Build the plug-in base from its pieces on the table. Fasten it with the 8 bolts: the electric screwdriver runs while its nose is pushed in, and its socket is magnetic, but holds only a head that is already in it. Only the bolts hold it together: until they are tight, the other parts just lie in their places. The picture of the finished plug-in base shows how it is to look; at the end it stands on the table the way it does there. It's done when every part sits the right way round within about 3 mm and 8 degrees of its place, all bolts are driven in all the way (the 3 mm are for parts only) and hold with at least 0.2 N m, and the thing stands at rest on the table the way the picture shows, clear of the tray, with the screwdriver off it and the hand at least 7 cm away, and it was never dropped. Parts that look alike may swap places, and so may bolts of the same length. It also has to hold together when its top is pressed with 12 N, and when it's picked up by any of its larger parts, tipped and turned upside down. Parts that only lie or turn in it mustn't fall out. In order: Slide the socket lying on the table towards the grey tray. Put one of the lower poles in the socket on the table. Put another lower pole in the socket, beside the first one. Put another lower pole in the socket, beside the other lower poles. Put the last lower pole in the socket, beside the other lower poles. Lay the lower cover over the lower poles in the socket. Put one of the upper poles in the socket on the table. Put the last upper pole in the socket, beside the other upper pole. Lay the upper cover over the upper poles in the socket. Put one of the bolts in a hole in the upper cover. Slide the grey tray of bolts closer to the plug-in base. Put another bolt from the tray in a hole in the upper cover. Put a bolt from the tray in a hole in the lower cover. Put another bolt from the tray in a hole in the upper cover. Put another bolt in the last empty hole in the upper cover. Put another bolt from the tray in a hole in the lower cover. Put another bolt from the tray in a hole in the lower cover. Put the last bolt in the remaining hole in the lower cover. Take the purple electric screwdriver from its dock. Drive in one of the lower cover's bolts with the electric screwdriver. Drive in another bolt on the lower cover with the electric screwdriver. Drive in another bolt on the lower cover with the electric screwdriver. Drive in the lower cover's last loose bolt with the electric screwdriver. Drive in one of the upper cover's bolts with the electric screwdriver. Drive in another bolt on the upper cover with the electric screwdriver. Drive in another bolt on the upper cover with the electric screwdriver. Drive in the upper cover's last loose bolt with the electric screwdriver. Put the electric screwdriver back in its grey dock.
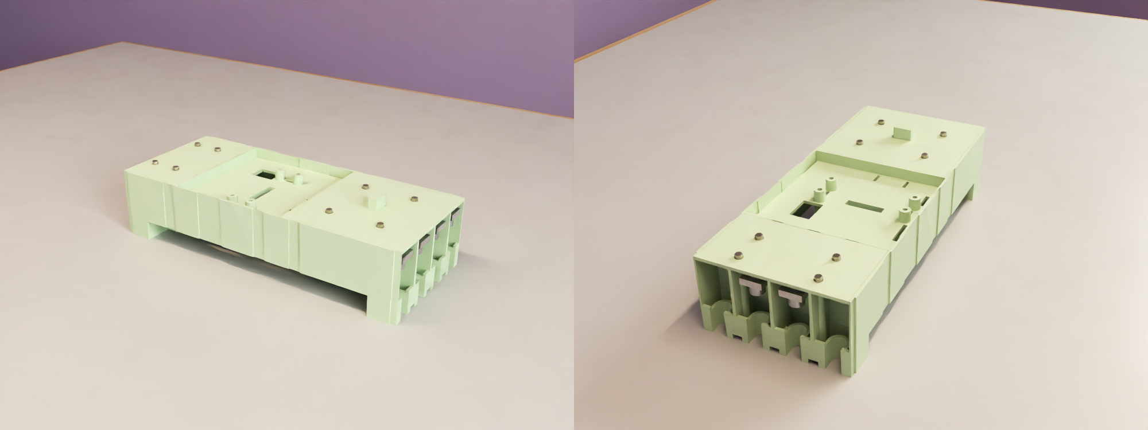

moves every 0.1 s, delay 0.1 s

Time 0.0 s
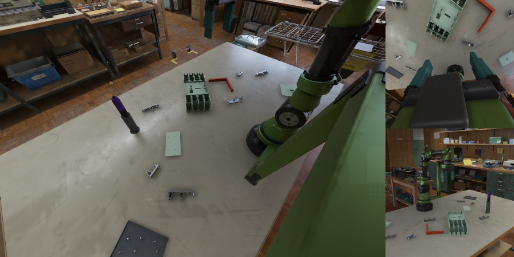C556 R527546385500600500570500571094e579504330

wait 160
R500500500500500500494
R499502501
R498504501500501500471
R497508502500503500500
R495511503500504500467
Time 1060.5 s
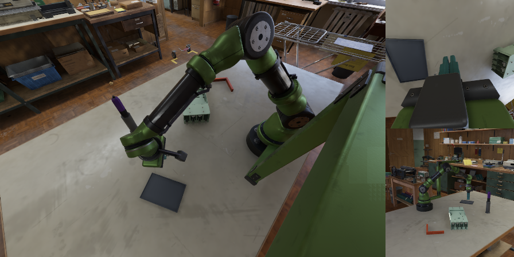C556 R476616298501595530506470595005e533527321

R513487534511513502500e511490503
R512488534511513503500
R511489534511513503500
R511490533510514503500
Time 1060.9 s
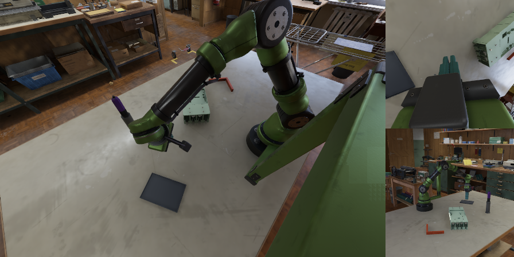C556 R482610314505589545526455586005e538522322

R512490532509514504500
R512491530509514504500
R511491530509515504500
R511491529509515504500
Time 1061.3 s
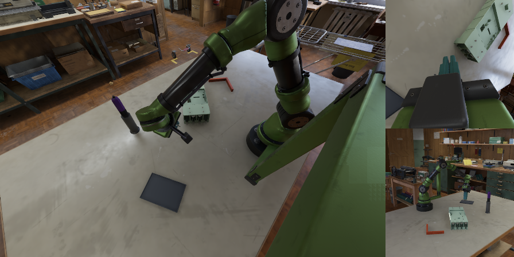C556 R487605328511582556545446571005e542518323

R511492528509515504500
R510494527508515504500
R510495527508515504500
R510496526508515504500
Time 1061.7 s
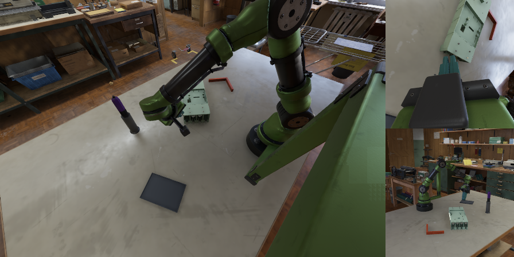C556 R492602340520576562563442551005e543517324

R509497525507515504500
R508497525507515504500
R508497525508515503500
R508497524508515503500
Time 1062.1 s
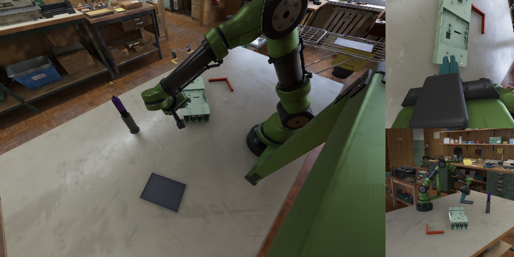C556 R496600352530570565576441528005e543518326

R507497523508515504500e495505508
R507498522508515504500
R507498522508514503500
R507498523509514503500
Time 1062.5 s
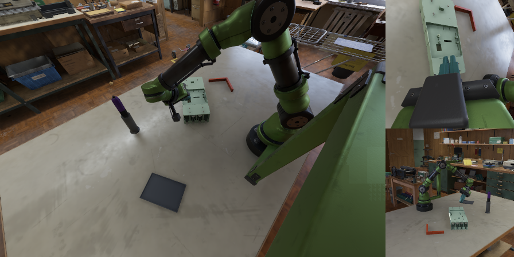C556 R499599362542564565583444502005e540520328

R507499522509515503500
R507499522509515503500
R507500522510514502500
R506501522510514502500
